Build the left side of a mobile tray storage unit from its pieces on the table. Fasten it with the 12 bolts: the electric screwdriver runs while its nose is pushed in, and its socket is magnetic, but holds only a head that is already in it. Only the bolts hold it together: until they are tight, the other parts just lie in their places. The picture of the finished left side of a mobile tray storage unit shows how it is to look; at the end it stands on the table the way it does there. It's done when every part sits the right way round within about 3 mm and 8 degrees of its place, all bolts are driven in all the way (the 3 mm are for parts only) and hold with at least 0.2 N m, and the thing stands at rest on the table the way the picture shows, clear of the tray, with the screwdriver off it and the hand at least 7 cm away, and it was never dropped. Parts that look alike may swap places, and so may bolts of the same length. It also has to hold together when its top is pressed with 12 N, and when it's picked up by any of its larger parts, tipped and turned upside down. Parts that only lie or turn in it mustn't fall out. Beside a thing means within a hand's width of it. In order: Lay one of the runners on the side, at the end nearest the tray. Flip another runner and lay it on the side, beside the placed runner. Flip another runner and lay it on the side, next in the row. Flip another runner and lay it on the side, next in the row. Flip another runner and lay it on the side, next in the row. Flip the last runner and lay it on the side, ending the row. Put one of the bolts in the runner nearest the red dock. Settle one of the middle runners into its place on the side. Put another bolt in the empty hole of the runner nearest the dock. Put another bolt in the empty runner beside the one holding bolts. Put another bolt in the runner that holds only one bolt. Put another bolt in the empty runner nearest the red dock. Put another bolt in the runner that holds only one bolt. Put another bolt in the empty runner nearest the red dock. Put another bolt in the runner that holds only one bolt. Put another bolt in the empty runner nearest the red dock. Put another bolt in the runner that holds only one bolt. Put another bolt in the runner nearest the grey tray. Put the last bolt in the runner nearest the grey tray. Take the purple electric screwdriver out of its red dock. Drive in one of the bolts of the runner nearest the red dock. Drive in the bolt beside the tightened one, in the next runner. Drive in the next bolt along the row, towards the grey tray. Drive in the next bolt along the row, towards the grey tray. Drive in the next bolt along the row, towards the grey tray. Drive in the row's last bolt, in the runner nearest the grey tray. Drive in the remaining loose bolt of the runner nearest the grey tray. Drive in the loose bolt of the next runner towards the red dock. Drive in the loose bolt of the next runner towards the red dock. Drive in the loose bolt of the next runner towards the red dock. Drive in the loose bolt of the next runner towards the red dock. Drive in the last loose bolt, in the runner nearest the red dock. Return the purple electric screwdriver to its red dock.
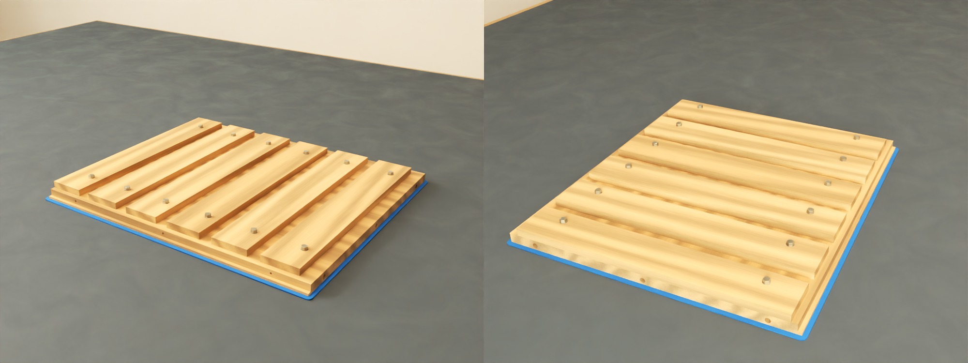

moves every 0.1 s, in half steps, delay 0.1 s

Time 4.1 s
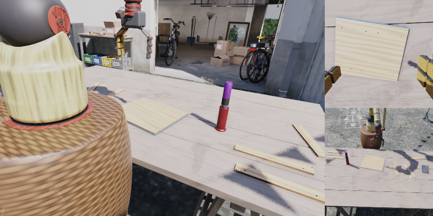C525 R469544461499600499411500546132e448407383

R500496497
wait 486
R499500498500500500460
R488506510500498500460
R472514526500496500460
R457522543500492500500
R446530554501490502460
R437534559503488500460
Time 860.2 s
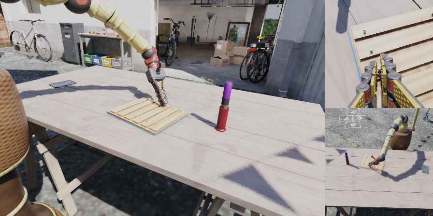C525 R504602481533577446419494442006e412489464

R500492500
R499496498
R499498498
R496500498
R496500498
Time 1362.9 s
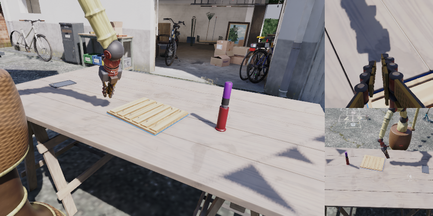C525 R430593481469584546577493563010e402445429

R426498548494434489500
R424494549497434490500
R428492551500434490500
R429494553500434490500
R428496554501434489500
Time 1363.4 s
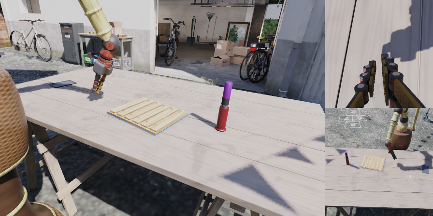C525 R410593495458589519525492596010e393444447

R429496555504434489500
R431496554504434489500
R429498553505434491500
R427500550508434491500
R426498548508434491500
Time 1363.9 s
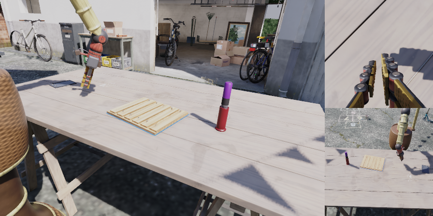C525 R392593509463593495464490593010e378444463

R424496549509434492500
R427496552511436494500
R425498551512436495500
R423498548510434497500
R423498548512434498500
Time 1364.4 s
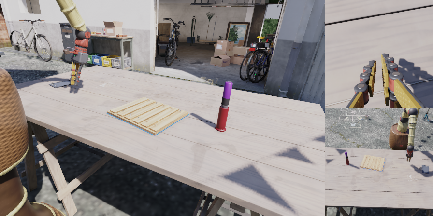C525 R372594523477596485417488554010e361444474

R426500555513434500500
R428500554514434501500
R427500550513434503500
R427500550511436504500
R430500550512436505500
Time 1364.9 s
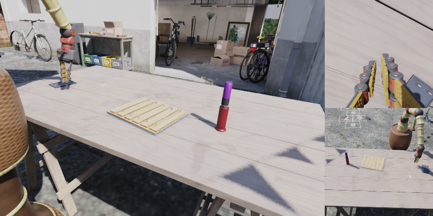C525 R352595537488598484401487494010e345447481

R432500550512434508500
R433498547512434508500
R430502550509438508500
R424512552508444509500
R428524548505462506500
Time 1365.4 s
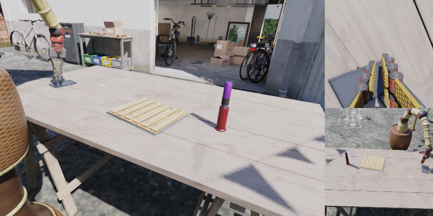C525 R335595550491599486419485443010e334452487

R442532540504482505500
R462534523
R484530508
R496518501503502500500
hold
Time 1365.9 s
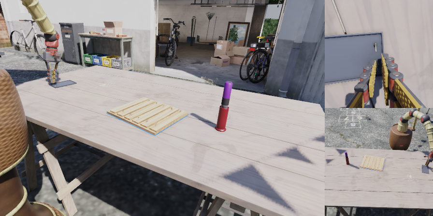C525 R320604560491599486436483425010e327462493

R500498497
hold
hold
hold
hold
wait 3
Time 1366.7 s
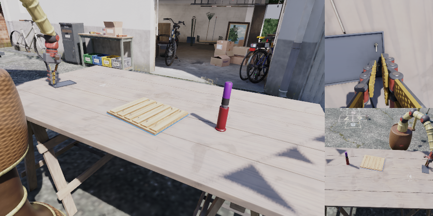C525 R320606560491599487436484425010e327463494

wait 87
R502498499
R503502497
R505504496
R503504495
R502502496
hold
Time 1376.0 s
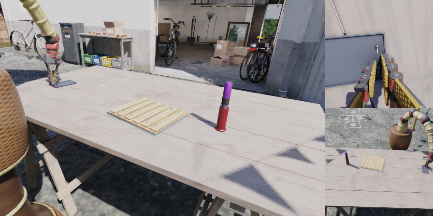C525 R320607560491599487436484425010e327464494

R500500497
R500502497
R500502497
hold
hold
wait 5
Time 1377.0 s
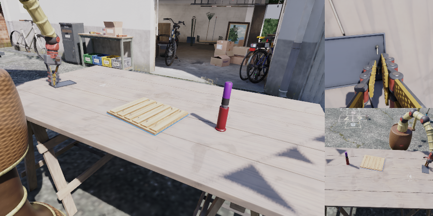C525 R320608560491599487436484425010e327465494

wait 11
R500500497500500500497
hold
hold
hold
hold
hold
R502498499503500497500
R503498500509500492500
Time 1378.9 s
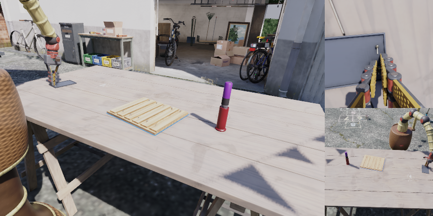C525 R320608560491599487436484425006e327465495

R501498502515500487500
R500498503517500486500
R501498504514500489504
hold
R502496499504500499500
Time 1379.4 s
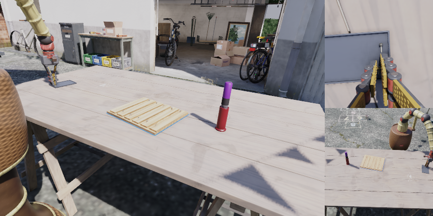C525 R320608562500600498435499424007e324461492

R502496496505500503500
R502496496504500505500
R502496499
R499500498
hold
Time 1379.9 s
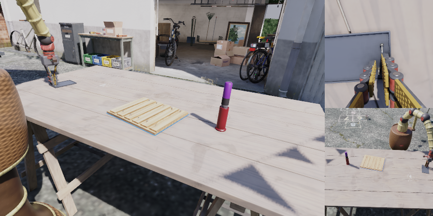C525 R321608562498600501435499424011e324460491

hold
hold
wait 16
R499498498501500502497
hold
hold
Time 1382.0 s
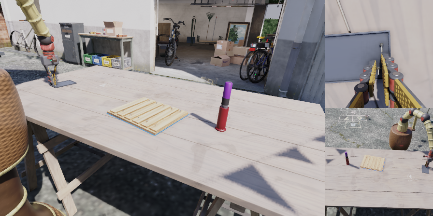C525 R320608562498600500435499424010e324460491

hold
hold
R502498499
hold
R500488497
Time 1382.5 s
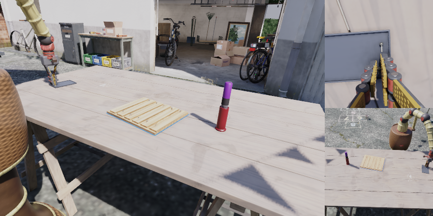C525 R320608562498600501435499424007e324460491

R499476498497498497500
R495472504487494485500
R490476510477490472500
R484486515472488463500
R481492518470486457500
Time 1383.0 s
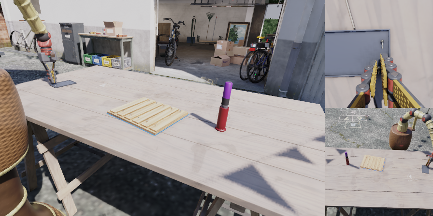C525 R319604563508599492438499422007e320462493

R480494516470486454500
R483496514472486456500
R488502507481490467500
R494512502489494480500
R499508498
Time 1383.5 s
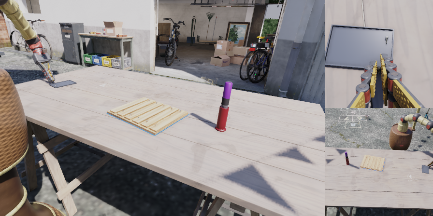C525 R314604568545585471447499415007e304484502

R500502497499498496500
R500496497
R500498497500500500500
hold
hold
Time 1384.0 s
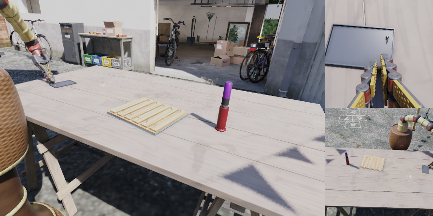C525 R314606568547583471448499414007e302489502

hold
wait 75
R501496494501502502500
R501500494505506506500
R501500494506506508500
R501500494504504507500
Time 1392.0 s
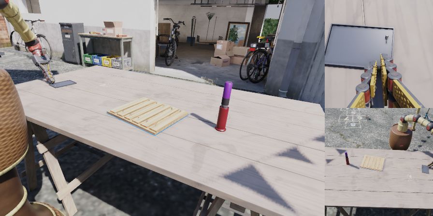C525 R314606568546584471447499415007e303487502

hold
R499500496500500500500
R499500496
hold
hold
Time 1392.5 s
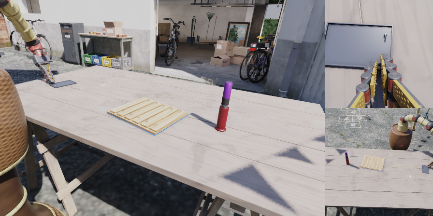C525 R314607567543586471445499416007e303486502

hold
hold
hold
hold
hold
hold
hold
hold
hold
hold
hold
hold
hold
hold
hold
hold
hold
hold
hold
R502498496
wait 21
R501498494500500500505
hold
hold
R502498496
hold
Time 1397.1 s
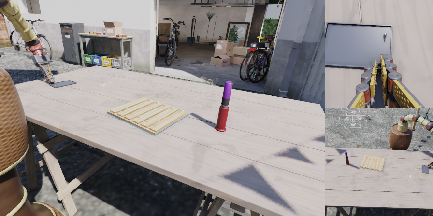C525 R314607567543586471445499416009e303486502

hold
hold
R502492496
R502484496501500502500
R505484496510502512500
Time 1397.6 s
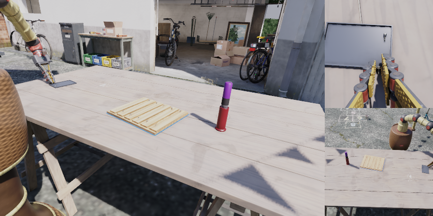C525 R314607567542586471445499416011e303486502

R505488496517502524500
R508492494525502537500
R508494494528504544500
R508494494531506547500
R506494495531506544500
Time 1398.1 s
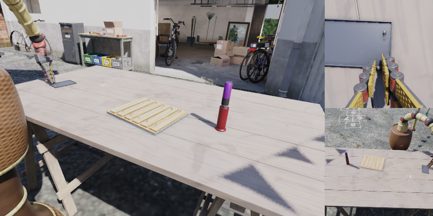C525 R315606566520597486444500417012e313469497

R506496495526504538500
R506496495523502531500
R506496498512502518500
hold
R500496500501500502500
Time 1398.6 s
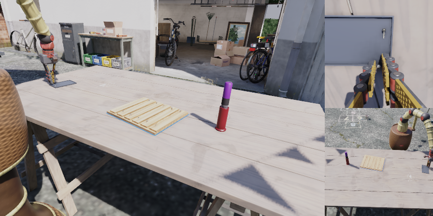C525 R316606565491599507441500419012e325458490

hold
hold
hold
hold
hold
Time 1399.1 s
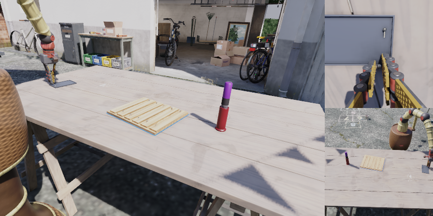C525 R316606566490599507441500419012e325458490

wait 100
R499500498
R499504498
R499504498
R500502500
R502500499
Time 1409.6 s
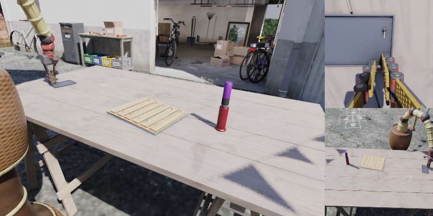C525 R316607566490599507441500419012e325459490

R502500496
R502500496
R500500497
hold
hold
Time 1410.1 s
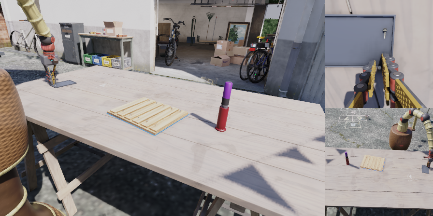C525 R316608566490599507441500419012e325460491

hold
hold
hold
hold
hold
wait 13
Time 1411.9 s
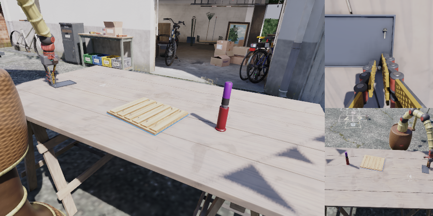C525 R316608566490599507441500419012e325460491

R500494497
R500492497
R500490497
R500490497
R502492496
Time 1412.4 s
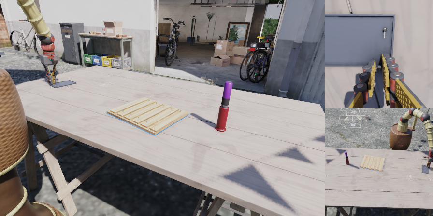C525 R316607566490599507441500419012e325459490

hold
R502498496
R500500497
R500500497
R500500497
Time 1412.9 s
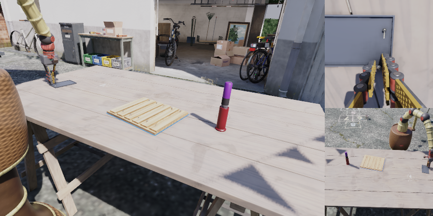C525 R316607566490599507441500419012e325459490

R502500496
R502500496
hold
R500498497
hold
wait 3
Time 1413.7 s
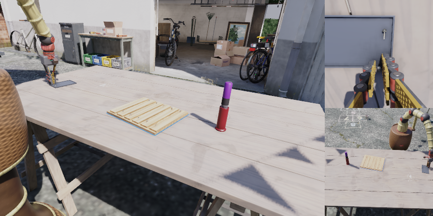C525 R316608565490599507441500419012e325460490

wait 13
R500498497500500500497
hold
hold
hold
hold
hold
R500496497501500502495
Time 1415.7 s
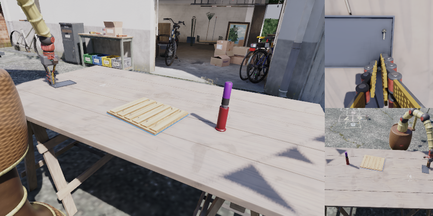C525 R316608565490599507441500419007e325460491

hold
R500498497500500500500
hold
hold
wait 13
R502490499
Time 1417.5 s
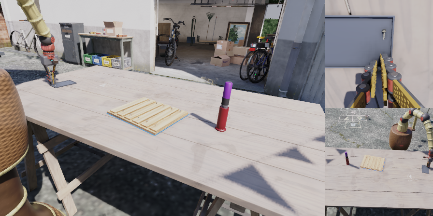C525 R316608565490599507441500419006e325460490

R503476497
R512462495
R524452491
R540448483
R561440476499500498500
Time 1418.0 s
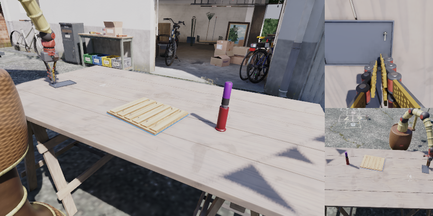C525 R319602565490599507441500419006e326455488

R577444468495502497500
R586460466491506492500
R590480465488508489500
R591490467487508487500
R594494467487508487500
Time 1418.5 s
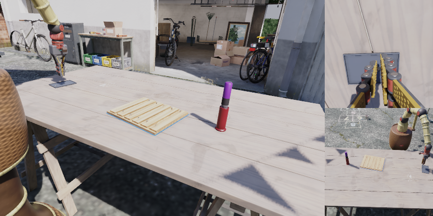C525 R341591556495600502438498422006e335446482

R596492466486510486500
R595492464486510486500
R596494463486510486500
R596498463486510486500
R597500464487510487500
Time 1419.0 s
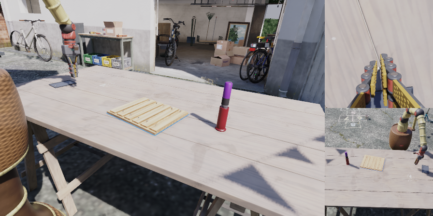C525 R366590547506599490431496428006e345446481

R596500466487508487500
R599498466484508487500
R599498466484510487500
R598500461484510487500
R596500460487510487500
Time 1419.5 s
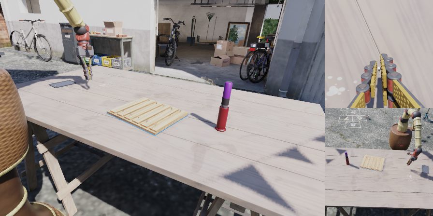C525 R391590539513596476425494435006e356450482

R598500461487510487500
R598498461486510489500
R597496464483510488500
R594494467484510490500
R593494465486510489500
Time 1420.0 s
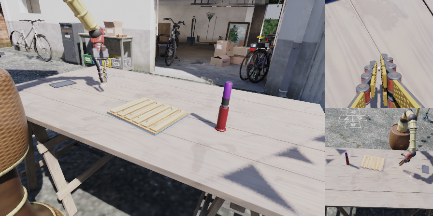C525 R416590529519590462418493443006e367457483

R595496461486508489500
R596496463484508490500
R596498466484510490500
R597500467484510490500
R593504468485508491500
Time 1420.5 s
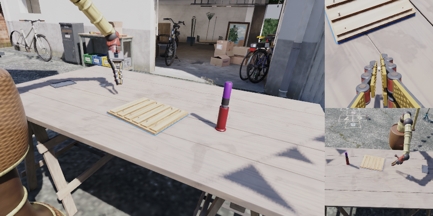C525 R441590520522583448413492451006e380468484

R581512470489506493500
R569520474495502494500
R559524477496500495500
R547522482
R537520488
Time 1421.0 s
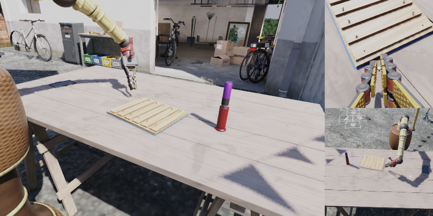C525 R461595514522578441411492456006e391483483

R523514494
R509504495
hold
hold
R497496500
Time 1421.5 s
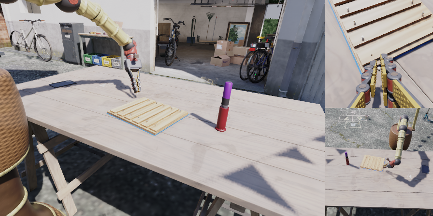C525 R466598513523577441411492455006e394488482

hold
hold
hold
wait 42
R502498493
R512500483500502497500
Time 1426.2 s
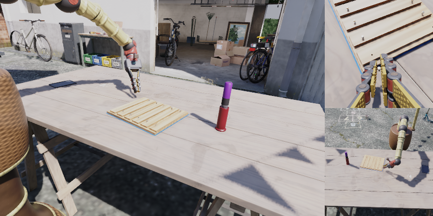C525 R466598513523577441411492455006e394488482

R521502472499502496500
R527502467499500493500
R524504470499500493500
R517504476498500494500
R509506485
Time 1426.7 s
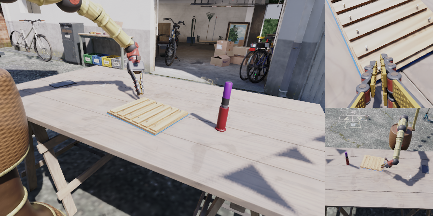C525 R471599507525576440410496456006e396488480

R503506495
R500502497
hold
hold
hold
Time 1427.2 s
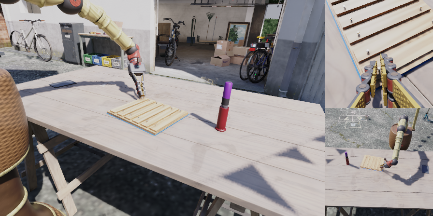C525 R473601505526575440410496456006e397490479

hold
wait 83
R497498500
R500498500
R499498498
R499498498
